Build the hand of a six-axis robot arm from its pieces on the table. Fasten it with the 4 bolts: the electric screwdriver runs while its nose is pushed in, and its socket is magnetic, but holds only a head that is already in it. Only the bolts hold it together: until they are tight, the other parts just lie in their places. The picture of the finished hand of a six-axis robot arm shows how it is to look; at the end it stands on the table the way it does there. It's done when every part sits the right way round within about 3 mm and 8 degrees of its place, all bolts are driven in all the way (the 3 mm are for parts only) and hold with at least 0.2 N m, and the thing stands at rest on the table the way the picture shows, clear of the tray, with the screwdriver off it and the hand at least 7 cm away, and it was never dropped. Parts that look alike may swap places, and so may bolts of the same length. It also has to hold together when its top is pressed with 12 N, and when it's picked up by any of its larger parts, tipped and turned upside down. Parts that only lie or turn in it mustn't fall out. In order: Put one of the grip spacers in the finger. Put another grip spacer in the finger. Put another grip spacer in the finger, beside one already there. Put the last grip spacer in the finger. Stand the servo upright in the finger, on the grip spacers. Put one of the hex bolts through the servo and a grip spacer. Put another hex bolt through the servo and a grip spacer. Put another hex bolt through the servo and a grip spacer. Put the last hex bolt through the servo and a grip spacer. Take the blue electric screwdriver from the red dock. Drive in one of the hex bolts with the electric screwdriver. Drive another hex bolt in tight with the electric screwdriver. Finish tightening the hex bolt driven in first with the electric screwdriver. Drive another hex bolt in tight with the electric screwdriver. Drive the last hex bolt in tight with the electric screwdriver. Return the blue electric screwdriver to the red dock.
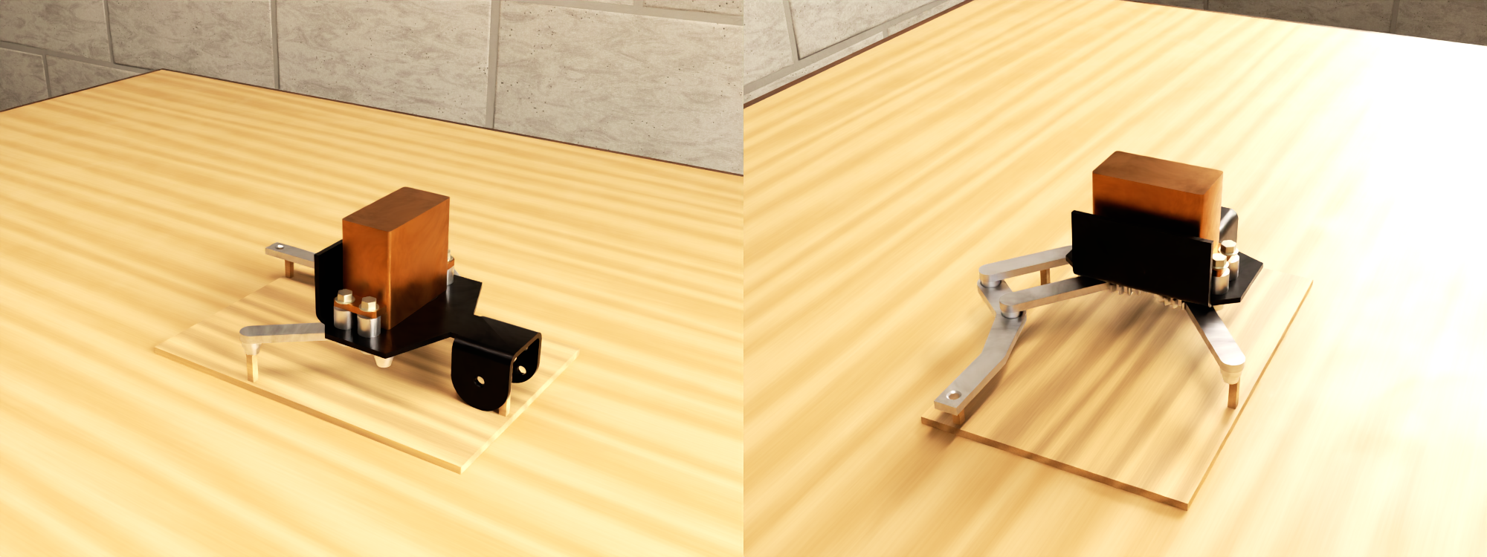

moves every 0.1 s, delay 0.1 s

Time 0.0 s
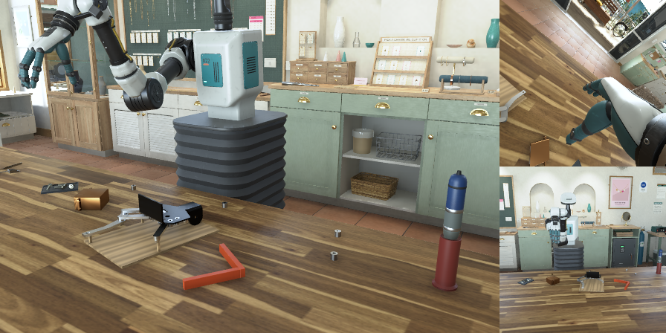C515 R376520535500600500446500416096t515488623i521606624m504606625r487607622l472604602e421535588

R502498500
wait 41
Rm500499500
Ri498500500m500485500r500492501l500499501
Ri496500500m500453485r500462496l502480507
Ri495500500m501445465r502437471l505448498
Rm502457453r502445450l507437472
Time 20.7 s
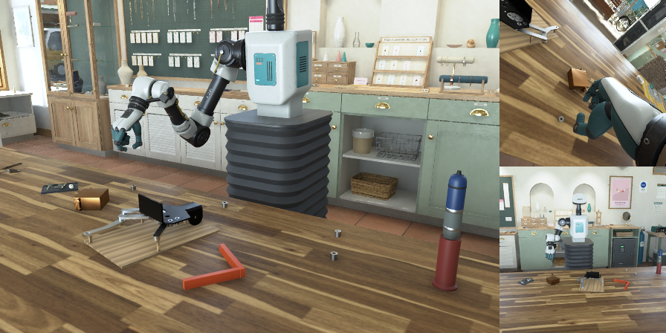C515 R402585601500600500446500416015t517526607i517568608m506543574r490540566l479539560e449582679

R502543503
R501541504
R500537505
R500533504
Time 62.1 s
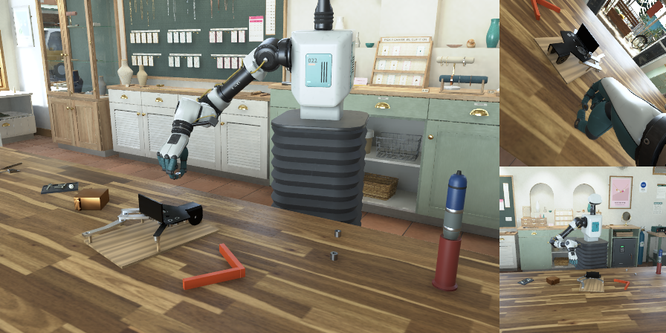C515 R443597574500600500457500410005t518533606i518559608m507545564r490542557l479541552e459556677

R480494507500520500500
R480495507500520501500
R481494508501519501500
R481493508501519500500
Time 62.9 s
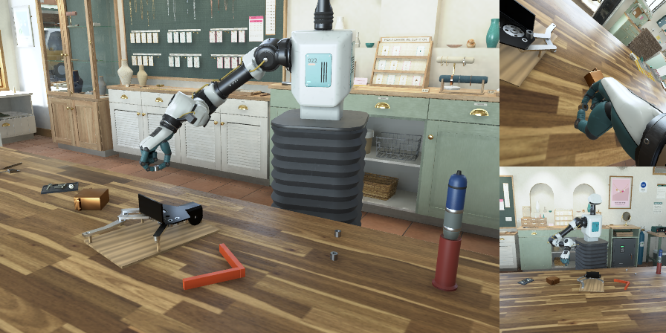C515 R426593580500600500415500447005t518533606i518559608m507545564r490542557l479541552e456554674

R479494506501519500500
R479493507501519500500
R479493507500519501500
R479494507500520501500
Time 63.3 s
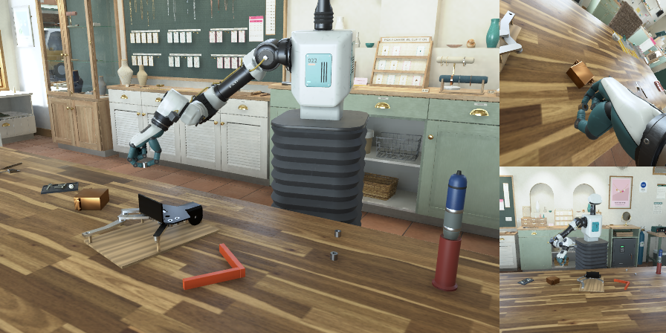C515 R416590583500600500404500473005t518533606i518559608m507545564r490542557l479541552e456557669

R479495507500520500500
R479494506501519500500
R479494507501519501500
R479494508500519501500
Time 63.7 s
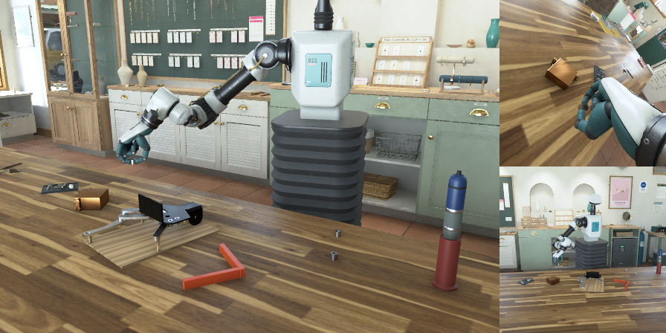C515 R407589586500600500400500501005t518533606i518559608m507545564r490542557l479541552e458561660

R479493508500519501500
R479493507500519500500
R480493506500519500500
R480493506501519500500
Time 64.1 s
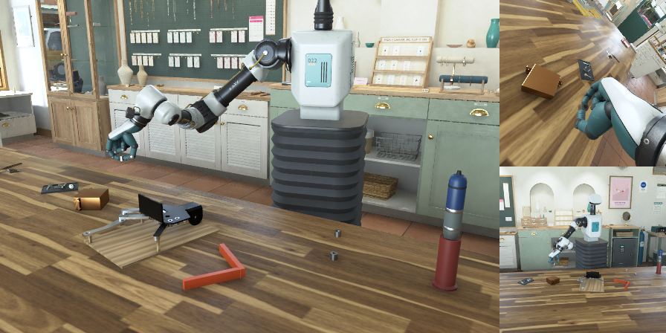C515 R397587589500600500404500529005t518533606i518559608m507545564r490542557l479541552e457561651

R480494507501519501500
R479493508501519501500
R479494508500519501500
R479494508500519501500
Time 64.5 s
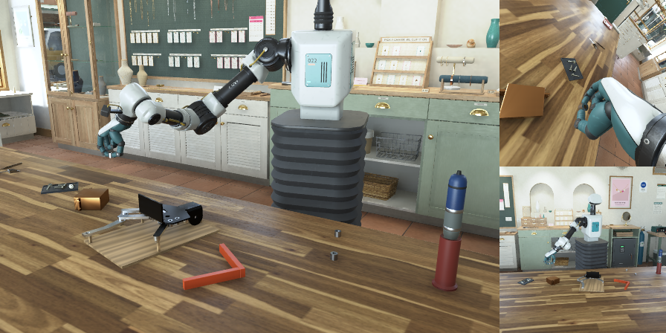C515 R388585592500600500416500554005t518533606i518559608m507545564r490542557l479541552e457560640

R480494509500520500500
R481493509500520500500
R482492508500518501500
R483491507500516501500
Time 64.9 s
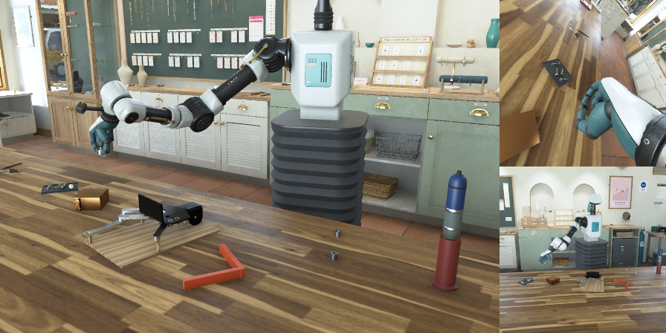C515 R379583595501600500434500576005t518533606i518559608m507545564r490542557l479541552e455554628

R487492506500514501500
R492495504501510501500
R496497503501505501500t501502499
R499498502500502500500
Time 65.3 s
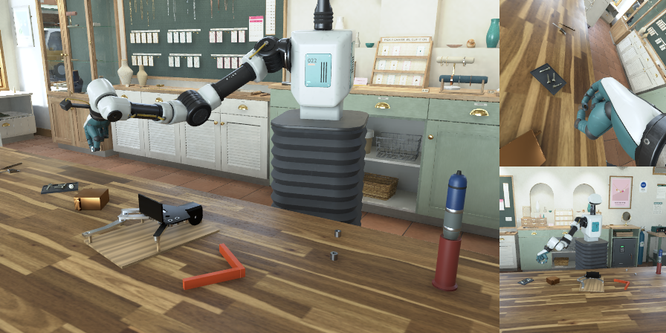C515 R375581597500600501447499585005t518532606i518559608m507545564r490542557l479541552e454549621

hold
hold
hold
Rt499503498
hold
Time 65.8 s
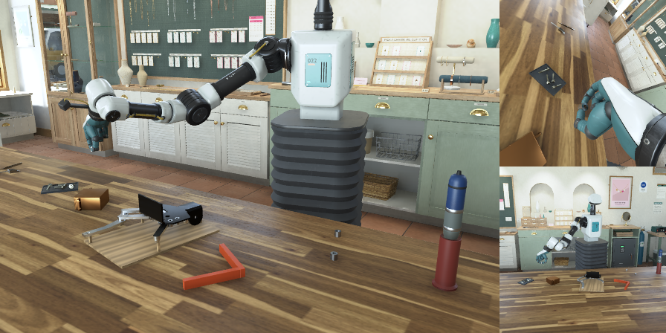C515 R375582597500600500447500585005t519532607i518559608m507545564r490542557l479541552e454548621

hold
hold
B503504500
Rt500502499 B507511500
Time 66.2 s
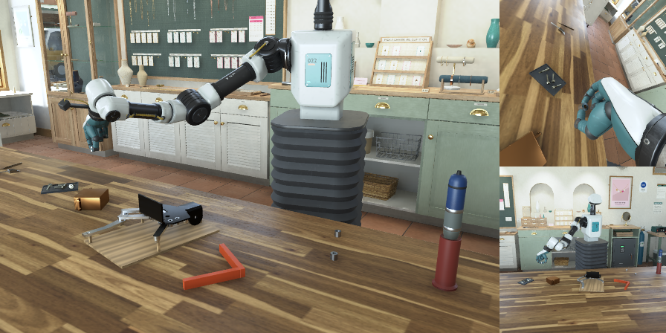C515 R375582597500600500447500585004t518533606i518559608m507545564r490542557l479541552e454548620

R503497499 B511519500
B516526501
B520533501
B524540501
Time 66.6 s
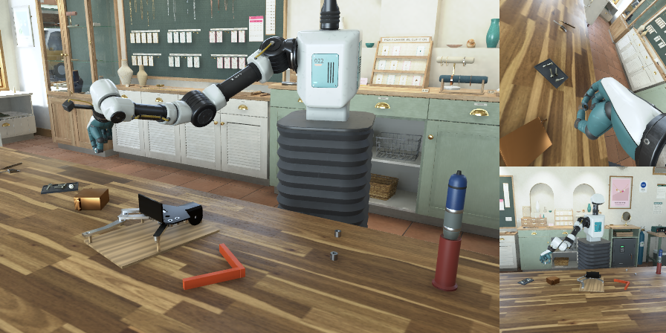C515 R383581587500600500447500585005t518533606i518559608m507545564r490542557l479541552e462549611

B527545500
B531551500
B534555501
B535558501
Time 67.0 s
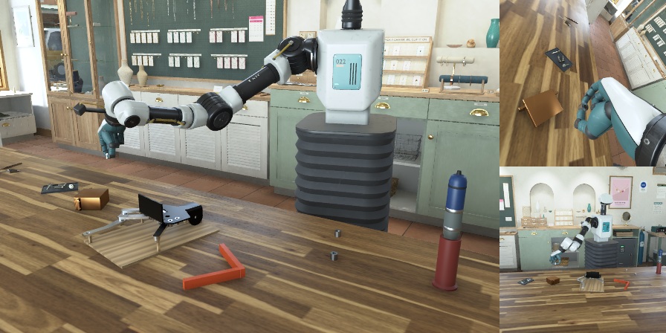C515 R399581568500600500447500585005t518533606i518559608m507545564r490542557l479541552e478549593

B537560501
B538562501
B537562501
B537561501
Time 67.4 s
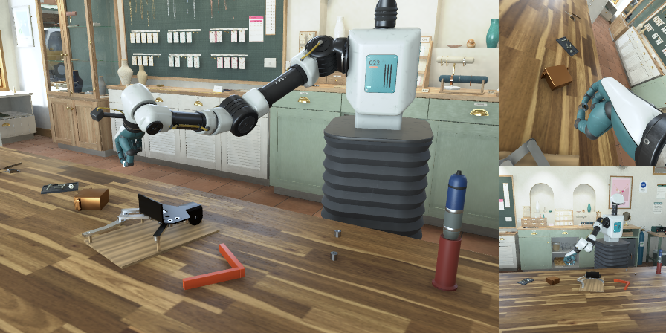C515 R419582545500600501447500585005t518533606i518559608m507545564r490542557l479541552e498548569

B537560501
B536558501
B533555501
B531551501
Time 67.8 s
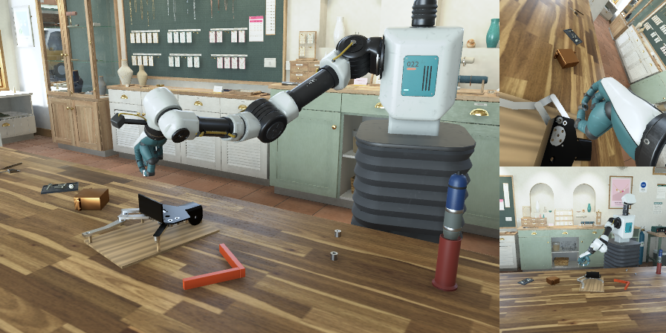C515 R438581522500600501446500584005t518533606i518559608m507545564r490542557l479541552e517548547

B527545501
B524540501
B520534500
B516527500
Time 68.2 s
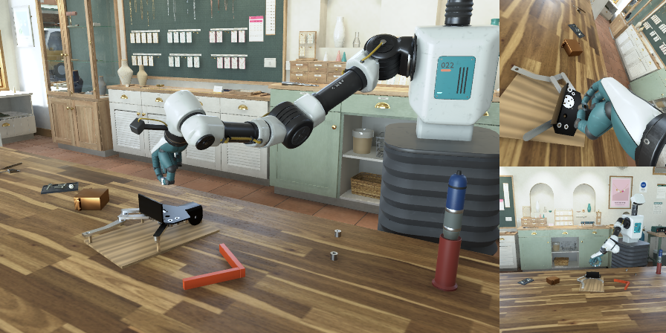C515 R451581507500600501446500584005t518533606i518559608m507545564r490542557l479541552e530548532

B512519500
B508512500
hold
hold
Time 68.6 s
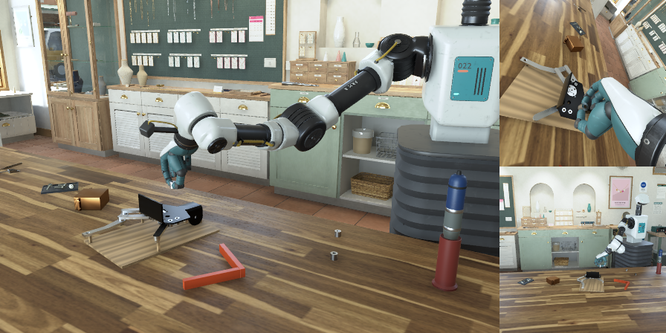C515 R456581502500600501446500584005t518533606i518559608m507545564r490542557l479541552e535548527

hold
hold
hold
hold
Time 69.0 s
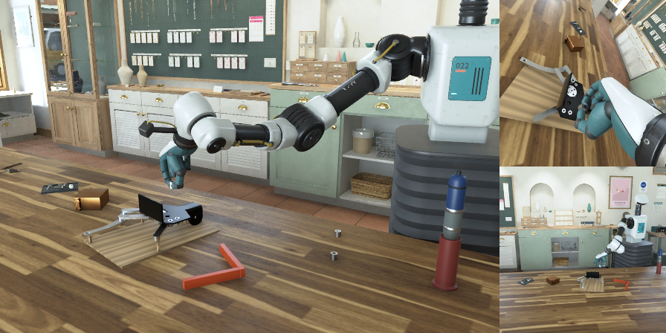C515 R456582502500600500446500584005t518533606i518559608m507545564r490542557l479541552e535548527

hold
hold
hold
hold
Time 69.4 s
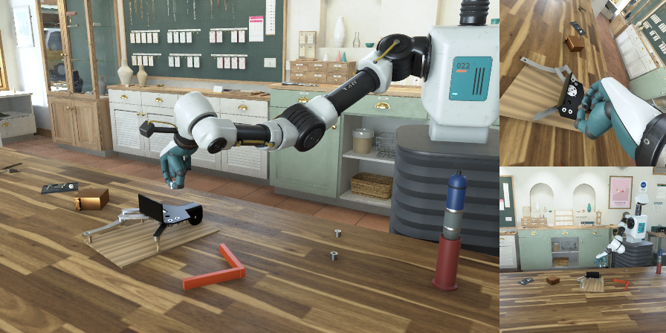C515 R456582502500600500446500584005t518533606i518559608m507545564r490542557l479541552e535548527

hold
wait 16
R500501501
R498509502
R496518502
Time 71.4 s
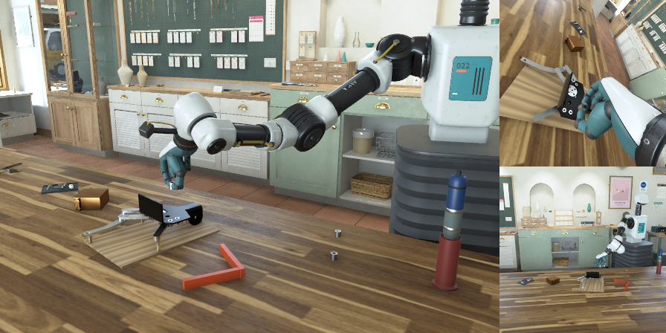C515 R455583502500600501446500584005t518533606i518559608m507545564r490542557l479541552e535548526

R495524501
R496525501
R499525501
R501522501
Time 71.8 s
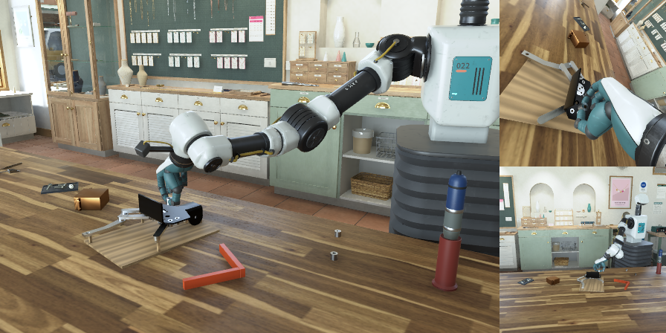C515 R453595502501600501446500584005t518533606i518559608m507545564r490542557l479541552e536548523

R502517501
R503512501
R503509501
R503506502
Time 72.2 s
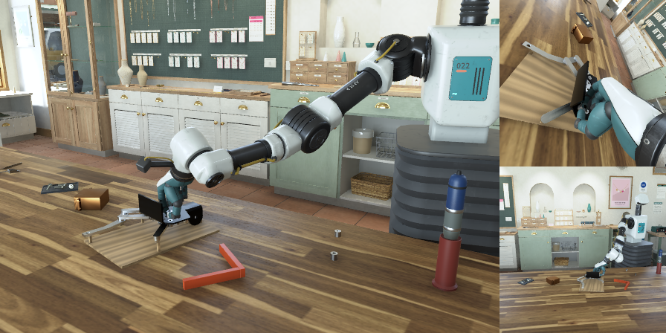C515 R453602502500600501446500584005t518533606i518559608m507545564r490542557l479541552e537549522

R502501501
hold
hold
hold
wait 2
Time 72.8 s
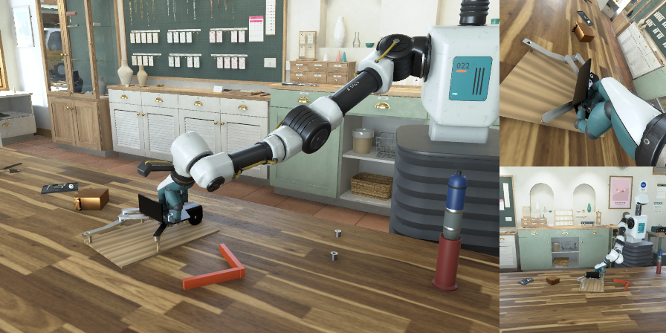C515 R453603503500600501446500584005t518533606i518559608m507545564r490542557l479541552e537548522

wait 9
R502498502
hold
R501499502
hold
R502499501
R502500501
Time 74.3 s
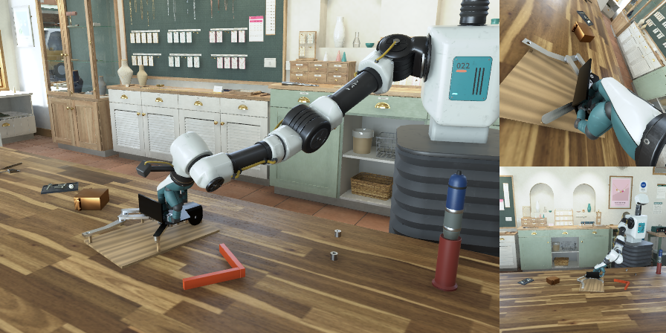C515 R453603503500600500446500584005t518533606i518559608m507545564r490542557l479541552e537548521

R502497501
hold
hold
R502498502
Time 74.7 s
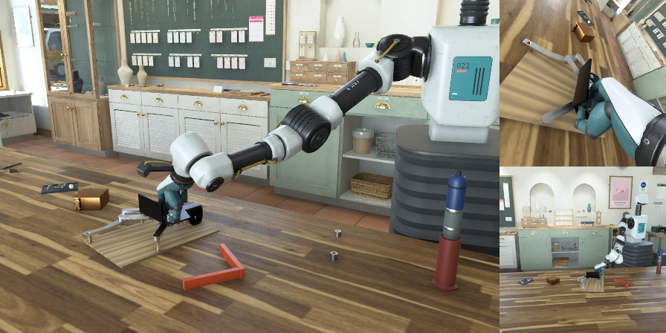C515 R453603503500600500446500584005t518533606i518559608m507545564r490542557l479541552e537548521

hold
hold
hold
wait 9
R503497501
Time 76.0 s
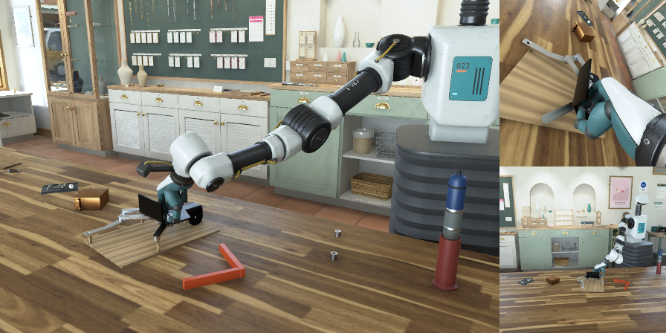C515 R453603503500600501446500584005t518533606i518559608m507545564r490542557l479541552e537548521

hold
hold
R501498501
hold
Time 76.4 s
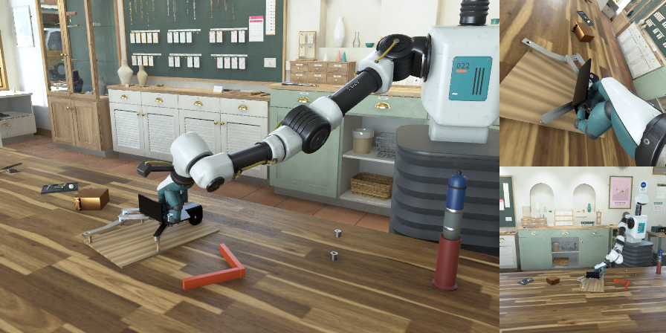C515 R453603503500600501446500584005t518533606i518559608m507545564r490542557l479541552e537548521

hold
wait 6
R503497501
R503496501
hold
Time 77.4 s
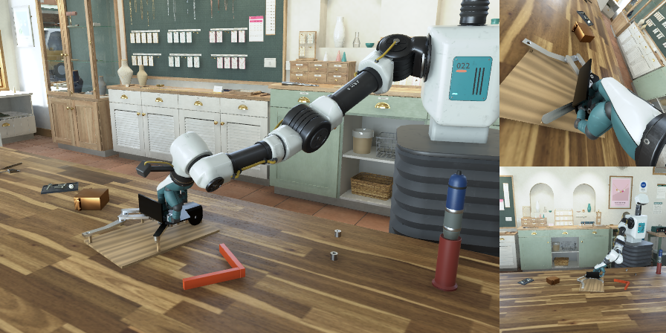C515 R453603503500600500446500584005t518533606i518559608m507545564r490542557l479541552e537548522

R502498501
hold
hold
hold
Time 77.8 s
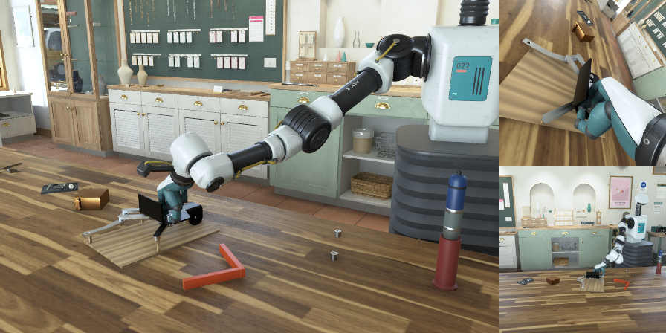C515 R453603502500600500446500584005t518533607i518559608m507545564r490542557l479541552e537548521

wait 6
R502496502
R502495502
R502497502
hold
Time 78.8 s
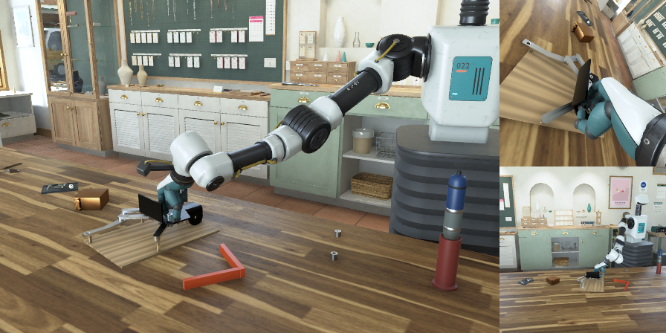C515 R453602503500600501446500584005t518533607i518559608m507545564r490542557l479541552e537548522

R502499501
hold
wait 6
Rt500501499i500497499
Rt500501500i500499500
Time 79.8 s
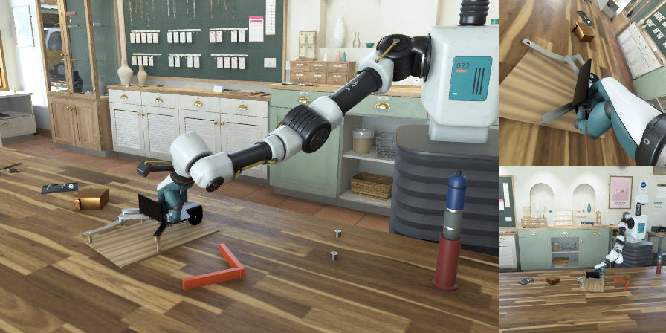C515 R453603503500600500446500584005t518533607i518559608m507545564r490542557l479541552e537548521

Rt500498500i500502500
Rt500497501i500503499
Ri500502499
Rt500498500
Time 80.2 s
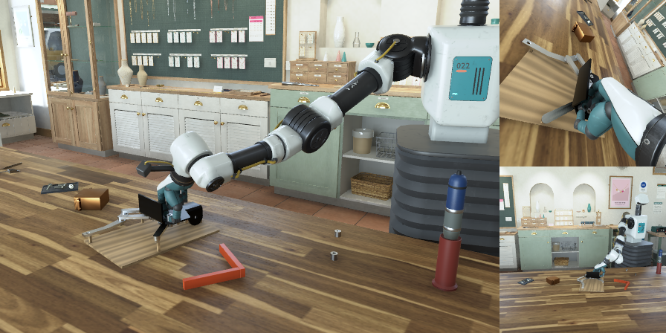C515 R453603503500600501446500584008t518530607i518562608m507545564r490542557l479541552e537548521

Rt499498499i499504500m500499504r500499503l500499503
Rm500499507r500499505l500499505
Rm500499507r500499505l500498505
Rm500500506r500499505l500499504
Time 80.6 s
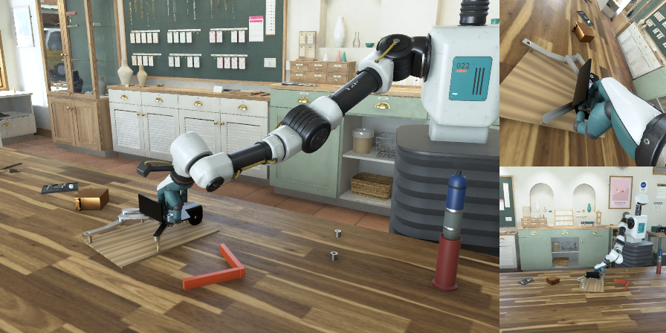C515 R453603503500600500446500584012t518528606i517565608m507544569r490541561l479540556e537548521

Rr500499504l500499503
R502496502
R502493502m500500501
R502488502r500500501
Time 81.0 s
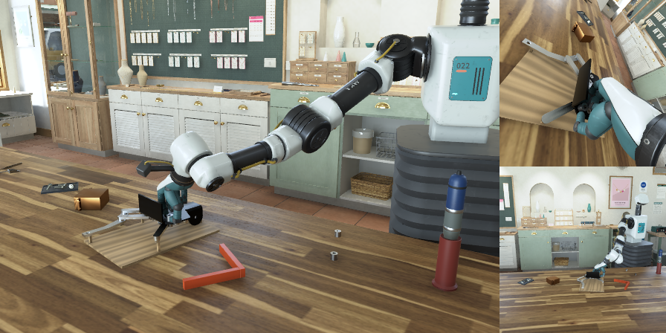C515 R453602503500600501446500584012t517528606i517566608m507544573r490540565l479539559e537548522

R503482501t500498500i500502500
R503476502
R503472502
R502472502
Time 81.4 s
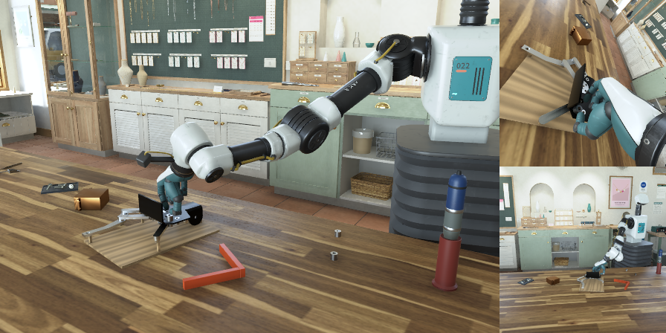C515 R453595503500600500446500584014t517526606i517568608m507544574r490540566l479539559e536549525

R501475501
R501480500
R501487500
hold
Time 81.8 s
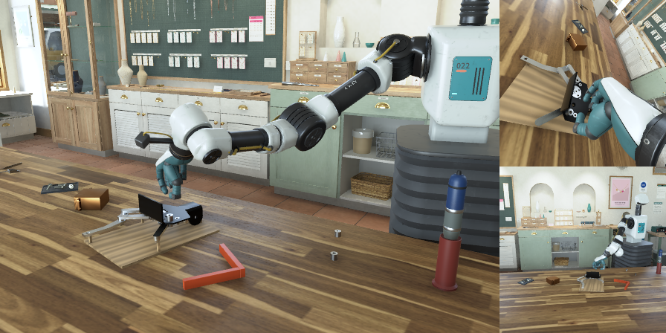C515 R453586503500600500446500584015t517526606i517568608m507544574r490540566l479539559e535547525

hold
hold
hold
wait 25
R502501501499502502500
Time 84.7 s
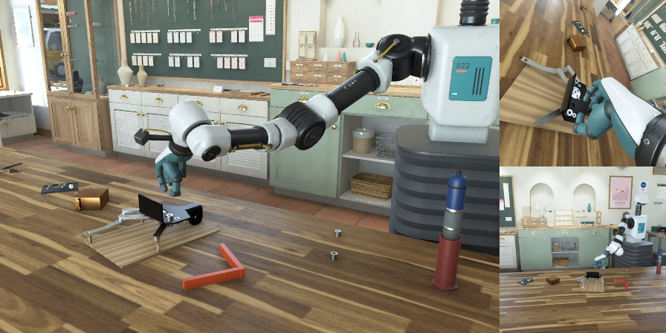C515 R453586503500600500446500584015t517526606i517568608m507544574r490540566l479539559e535547525

R503506501498504504500
R503512500496506507500
R503517500495508509500
R502520500496508508500
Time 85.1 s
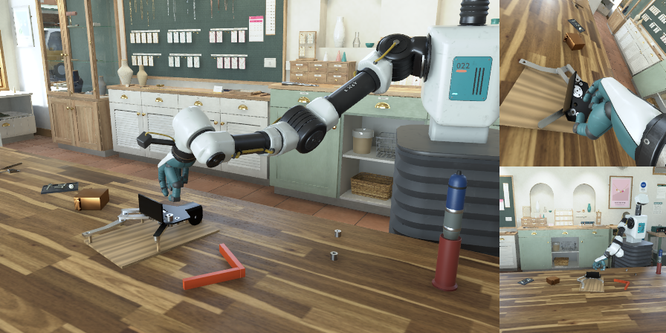C515 R453591503491600496453499589015t517526606i517568608m507544574r490540566l479539559e536551528

R501521501497506507500
R501518501498503504500
R502515501499501502500
R502511501
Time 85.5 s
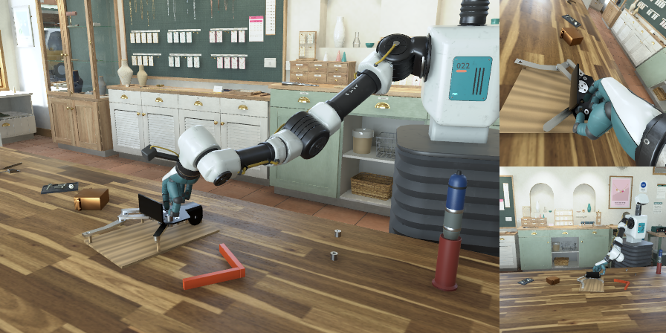C515 R452600502484599494459499591015t517526606i517568608m507544574r490540566l479539559e538554528

R503509501
R503504501
R502501501
hold
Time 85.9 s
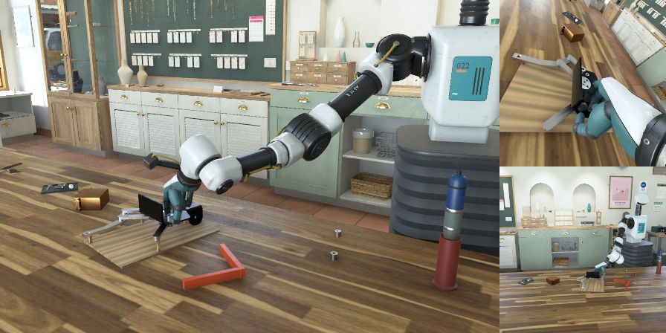C515 R453603502484599494459499591015t517526606i517568608m507544574r490540566l479539559e539555528

hold
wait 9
Rt500505500i500495500
hold
Ri501495500
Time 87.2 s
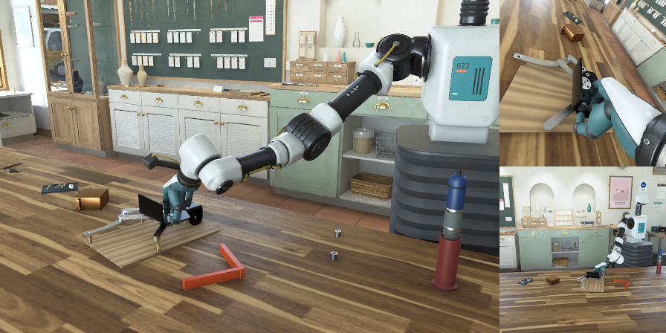C515 R452603502484599494459499591010t517529606i517565608m507544574r490540566l479539559e539555528

Ri501495500
Rt500501500i501495500
Rt500501500i500495500
Rt500499500i500499499
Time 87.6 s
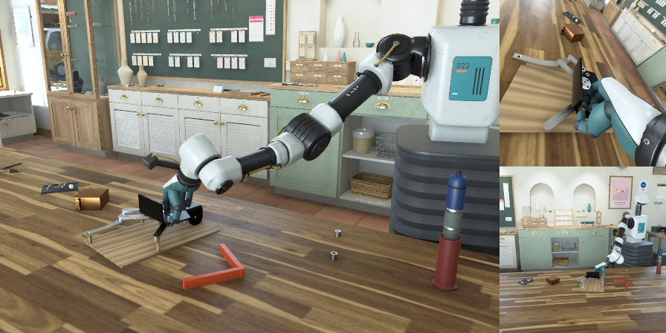C515 R452603502484599494459499591006t517531607i518559608m507544574r490540566l479539559e539555528

Rt500501499i500498498m500500499r500500499
Rt501504498i501496498m500500497r500500497l500500497
hold
Rm500500497r500500497l501500497
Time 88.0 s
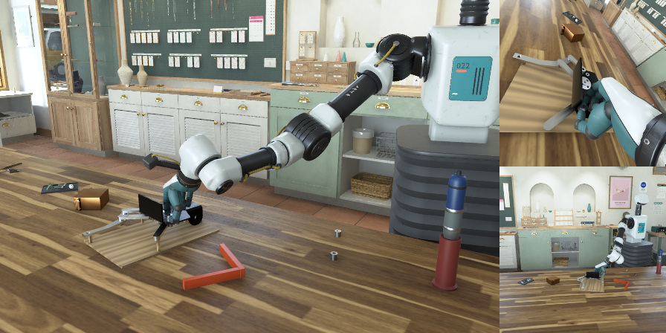C515 R452603502484599494459499591004t518532606i518559608m507544571r490540564l479539557e539555528

Rt500503499i501495498m500500497r500500497l501501498
Rm500500497l501501498
Rm500500497r500500497l500500498
Rm500500497r500500497l500500498
